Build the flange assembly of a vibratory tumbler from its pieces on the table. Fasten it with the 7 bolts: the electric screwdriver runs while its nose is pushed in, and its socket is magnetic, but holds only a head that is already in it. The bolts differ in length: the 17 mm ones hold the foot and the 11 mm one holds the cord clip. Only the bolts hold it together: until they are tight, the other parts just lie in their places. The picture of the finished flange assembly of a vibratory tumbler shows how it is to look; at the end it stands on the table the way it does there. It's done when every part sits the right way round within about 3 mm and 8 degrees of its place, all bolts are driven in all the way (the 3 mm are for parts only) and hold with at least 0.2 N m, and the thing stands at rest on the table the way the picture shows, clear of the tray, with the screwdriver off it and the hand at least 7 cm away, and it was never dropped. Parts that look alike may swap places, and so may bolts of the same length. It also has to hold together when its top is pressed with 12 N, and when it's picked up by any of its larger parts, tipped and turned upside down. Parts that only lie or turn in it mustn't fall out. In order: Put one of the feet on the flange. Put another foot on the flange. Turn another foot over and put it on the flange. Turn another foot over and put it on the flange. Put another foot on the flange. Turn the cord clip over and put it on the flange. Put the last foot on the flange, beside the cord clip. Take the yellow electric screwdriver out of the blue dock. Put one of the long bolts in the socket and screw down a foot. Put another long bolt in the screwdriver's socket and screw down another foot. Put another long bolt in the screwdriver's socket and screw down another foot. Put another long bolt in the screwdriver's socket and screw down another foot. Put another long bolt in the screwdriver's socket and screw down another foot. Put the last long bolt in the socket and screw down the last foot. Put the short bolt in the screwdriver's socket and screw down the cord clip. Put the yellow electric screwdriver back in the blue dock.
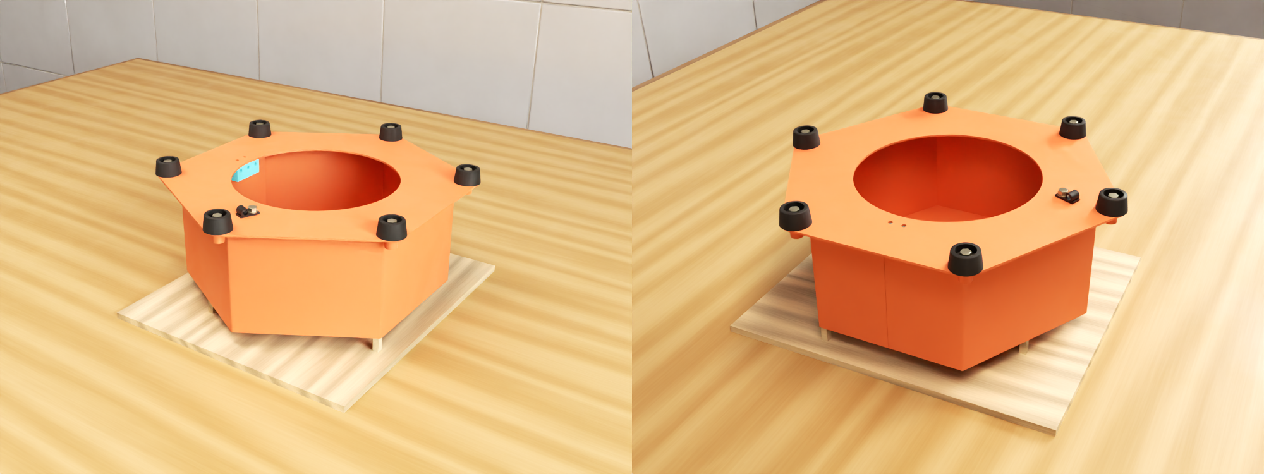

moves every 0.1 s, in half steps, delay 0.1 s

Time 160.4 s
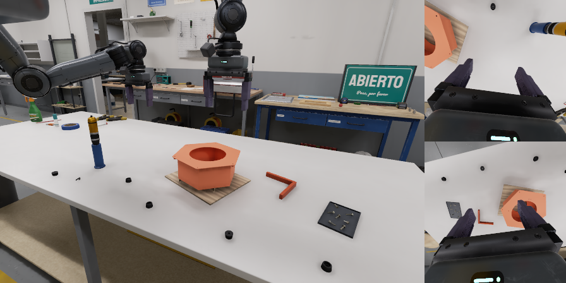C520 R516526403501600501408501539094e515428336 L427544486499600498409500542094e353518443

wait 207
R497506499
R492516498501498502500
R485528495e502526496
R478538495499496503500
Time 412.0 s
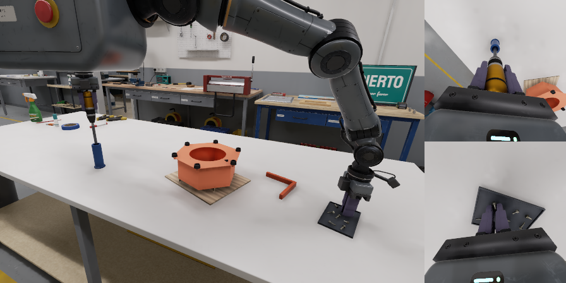C520 R615611403494600502484501401010e568493380 L371547485499600502591500542036e306458467

L502470502e502474496
L502486500
hold
hold
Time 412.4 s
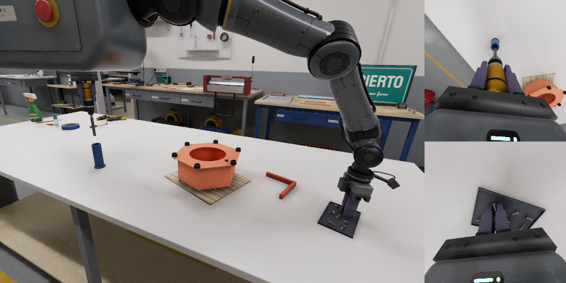C520 R615612403494600502484501401010e567494380 L372540485499600502591500542036e306451465

R500500502500500500490
hold
hold
hold
hold
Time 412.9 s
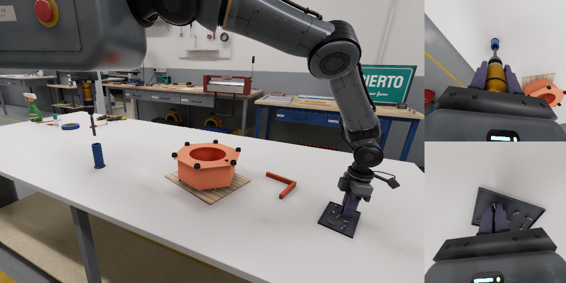C520 R615612403494600502484501401003e567494380 L372540485499600502591500542036e306451466

hold
hold
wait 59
R498494500 L506496504
R498478500 L523490509500498500500
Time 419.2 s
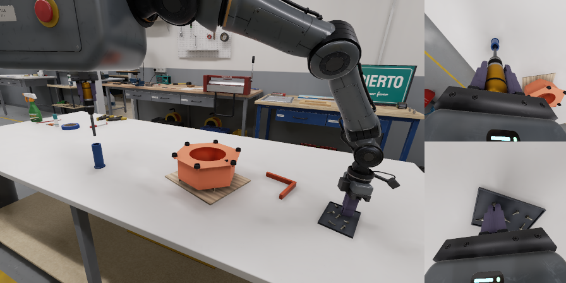C520 R615612403494600502484501401003e567494380 L372540485499600502591500542036e306451466

R482464499503490510500 L545484515500496500500
R445460494508474530500 L570478522500494500500e567456546
R413462490513460543500 L586472526500492500500e583446549
R397466487517454543500 L590468530500490500500
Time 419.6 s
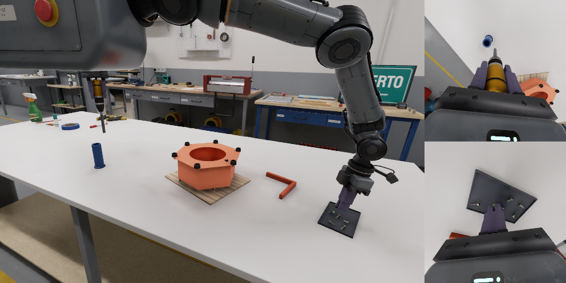C520 R607604402480598504497503400003e569488376 L384537489499600502589500546036e316446472

R389468485521452539500 L594468526500490498500
R387468483524450532500 L597470518500492498500e588472534
R389468485528452528500 L597470510502490500500e596460526
R393470487530452524500 L596466500502490500500e595452514
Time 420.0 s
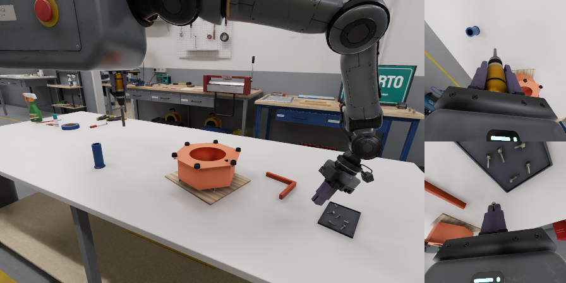C520 R584597398453588506530523407003e570481370 L405530493499600501586500552036e335439482

R395472489532454522500 L593462486500490500500
R395472493535454522500 L588460470500488500500e578472503
R395470495537456520500 L583460458500488498500
R394470499537458520500 L575460447500490500500
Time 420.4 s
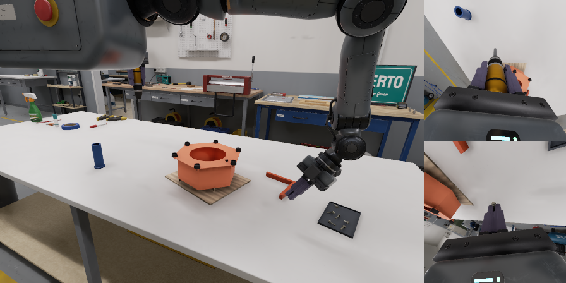C520 R561590395437578508554550432003e570474363 L425522488499600502581500559036e355431484

R392470505539458517500 L566462438500490500500e563466486
R392468511543458515500 L557464428500490500500e558452474
R397466515545460515500 L551466419500490500500
R401466520545462515500 L544468413500490500500
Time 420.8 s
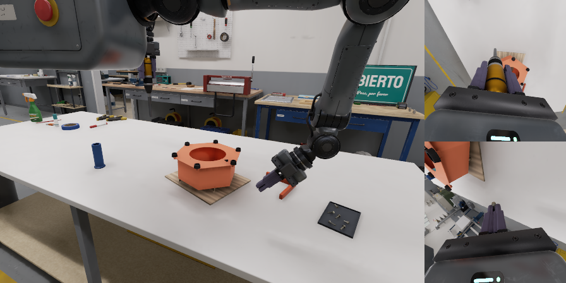C520 R538584395426567508562572471003e569470360 L439514474498600502576500565036e370423481

R402468526547464515500 L540470413500492498500e545480481
R402470532549466515500 L535472416500492498500
R402470536549468513500 L527482426498492500500
R407466542549470511500 L521500447
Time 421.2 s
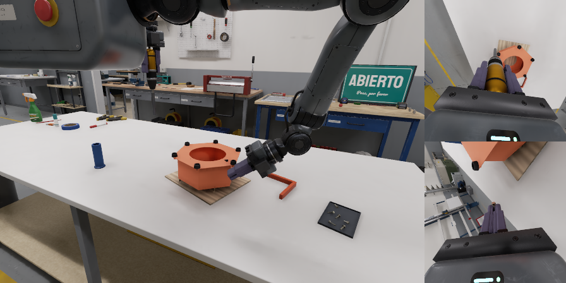C520 R520578399418557509557581511003e569470360 L446509456499600502572499570036e380419477

R409464548551472511500 L514514467500498500500
R411468554551474511500 L507522484500498500500
R414470558551474511500 L502518496
R416468562551476511500
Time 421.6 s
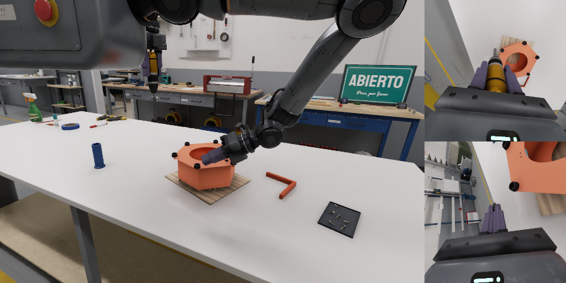C520 R498572411411545509542571557003e570475364 L450512447498600501570500572036e387420476

R420468563551478509500 L500500502
R424470565551480509500e499538546
R426472569551482509500
R426470571551484509500
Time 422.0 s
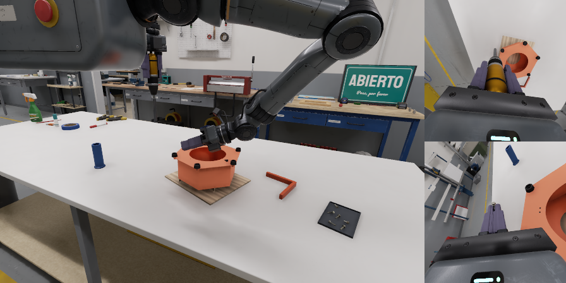C520 R483567423407536509527548583003e570484373 L450513448498600501570500572036e387421476

R428468567551486509500
R434470564549488507500
R440476556542490505500
R447484548534492504500
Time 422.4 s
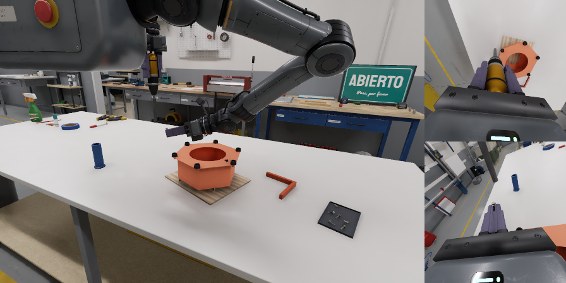C520 R466561440404526510513510599003e568493384 L450513448498600501570500572036e387421476

R458492533522494503500
R469500518510498501500
R480504505
hold
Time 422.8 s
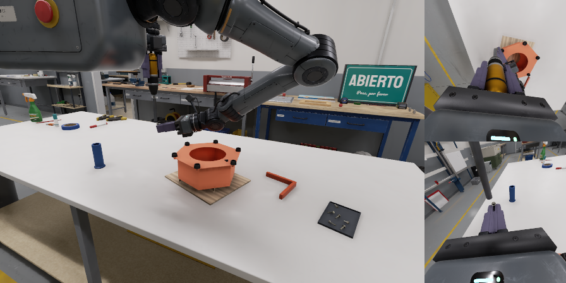C520 R457560446403522510510496599003e564499393 L450513448498600501570500572036e387421476

R498500498
R500500500
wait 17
L500502504
L501508508e500498502
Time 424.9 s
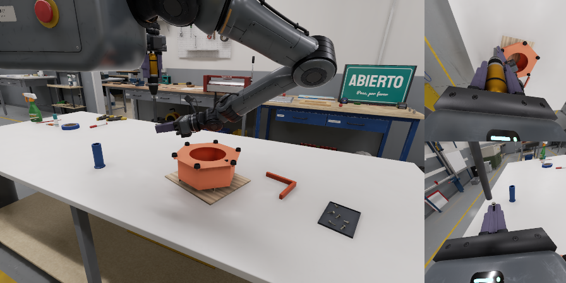C520 R457560446403522511510496599003e564500393 L450513448498600501570500572036e387421476

L501508508
R500498500 L502506504
L500504500
L500500500
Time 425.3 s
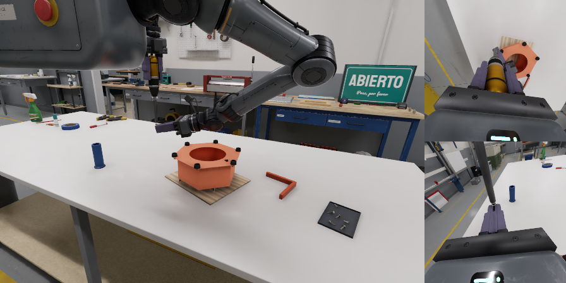C520 R457560446403522510510496599003e564499393 L450515449498600501570500572036e388421477

hold
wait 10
L498500500
L498502500
L500504500
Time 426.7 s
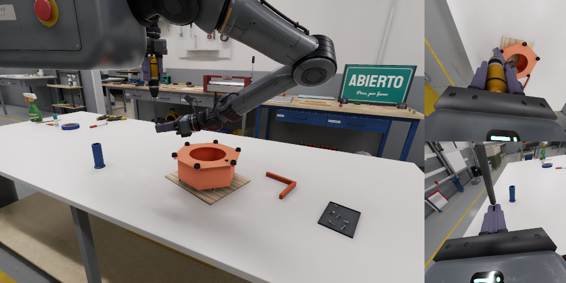C520 R457560446403522511510496599003e564499393 L450515449498600501570500572036e388422477

L500504500500504500500
L500502500500518500500
L500500500500532500500
L500500500500542500500
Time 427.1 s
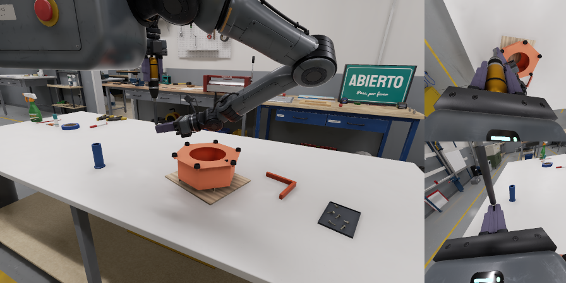C520 R457561446403523511510497599003e564499393 L450516449498600502576500565036e388422477

R500498500500500502500 L502500500500548500500
L500500500500550500500e501488492
L500498500500548500500
L500498500500544500500
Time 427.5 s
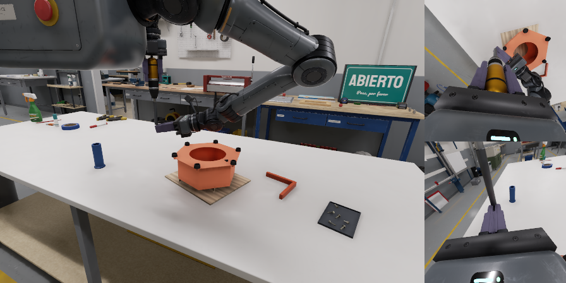C520 R457560446403522511510497599003e564499393 L450516450499600502593500538036e388420476

L502498500500532500500
L502500502500510500500
L500500502500494500500
hold
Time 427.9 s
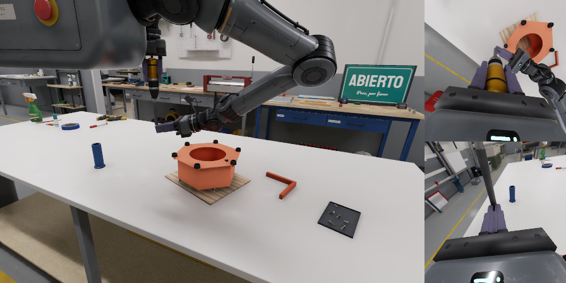C520 R457560446403522511510497599003e564499393 L451516451499600502599500517036e388419475

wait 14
R500500500500500500515 L500500500
R500500500500500500507
hold
hold
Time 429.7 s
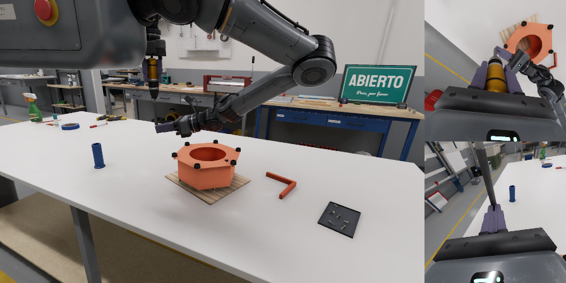C520 R457560446403522511510497599003e564499393 L450517451499600502598500519036e388419475

hold
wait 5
L502496500
L502484500
L500472500
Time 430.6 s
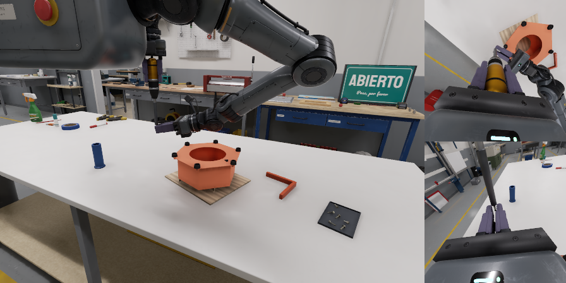C520 R457560446403522511510497599009e564499393 L451516450499600502598500519036e388419475

L500468500
L500472500e489482489
L500482500
hold
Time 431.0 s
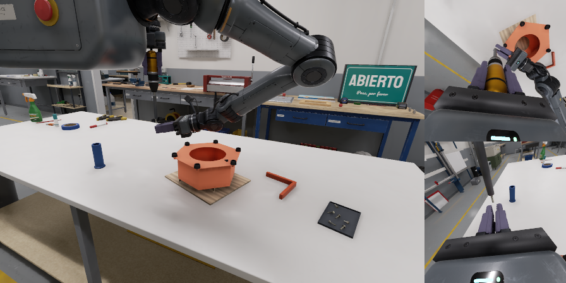C520 R457560446403522511510497599009e564499393 L451510450499600502598500519036e386416474

R500500502
hold
hold
hold
hold
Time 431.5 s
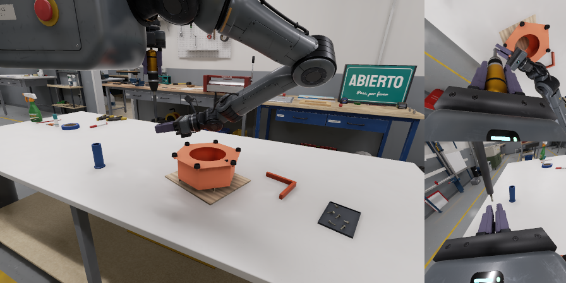C520 R457560446403522511510497599009e564499393 L451510450499600502598500519036e386416473

hold
hold
hold
hold
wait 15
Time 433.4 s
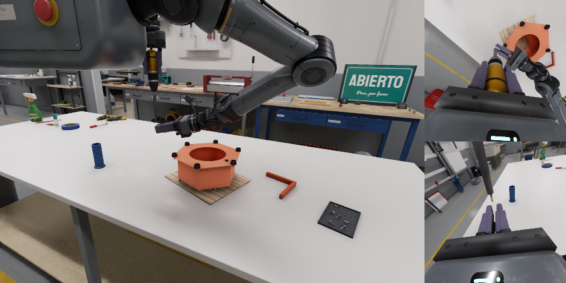C520 R457560446403522511510497599009e564500393 L451510450499600502598500519036e386416473

hold
hold
hold
hold
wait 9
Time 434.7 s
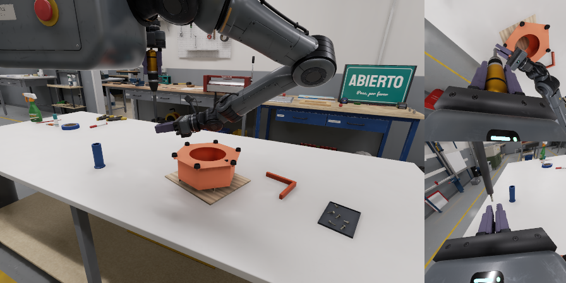C520 R457560446403522511510497599009e564500393 L451510450499600502598500519036e386416473

hold
hold
hold
hold
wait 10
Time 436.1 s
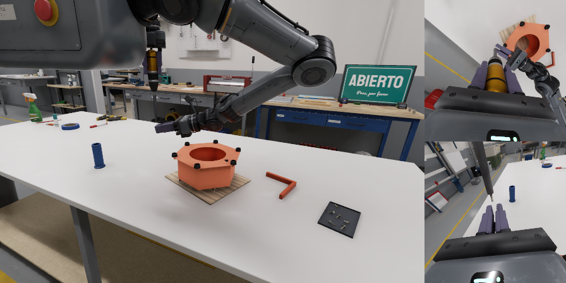C520 R457560446403522511510497599009e564500393 L451510450499600502598500519036e386416473

hold
hold
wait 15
R510498495
R527498490
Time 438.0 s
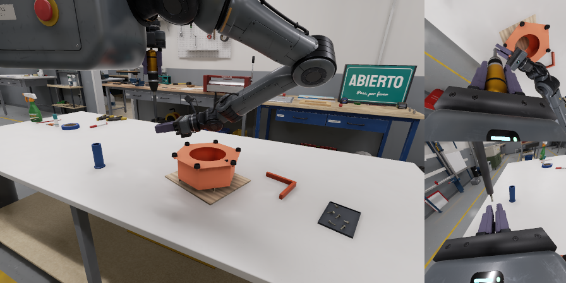C520 R457560446403522511510497599009e564500393 L450510450499600502598500519036e386416473

R544504471496500498500 L508506499
R554514444492502497500 L518522499500498500500
R557522428490502495500 L530544494500496500500
R559526424488502495500 L542562491500496500500
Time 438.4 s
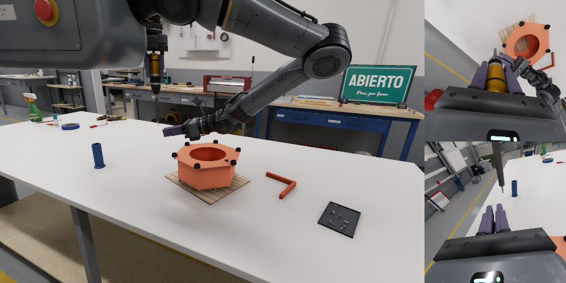C520 R467562437404525511511501599009e567494386 L453514450499600502598500520036e388417474

R561528424488502493500 L546572493500494500500
R565528424487502489500 L548576491500494498500e564546498
R567528425487502487500 L543568489500494498500
R569528425487504487500 L536554492
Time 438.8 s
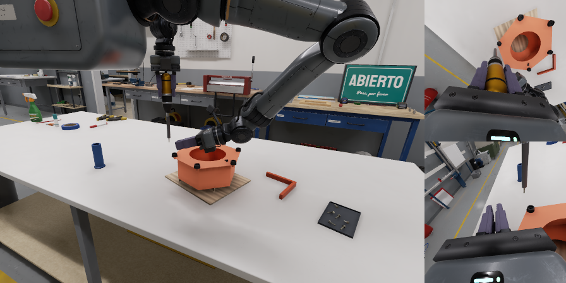C520 R481568420406532510513509599009e569485374 L463531448499600502597500524036e402427474

R571530427487504485500 L522540495500498500500
R573534427485504483500 L510530497
R578534435487504481500 L502518500
R582532441487504479500
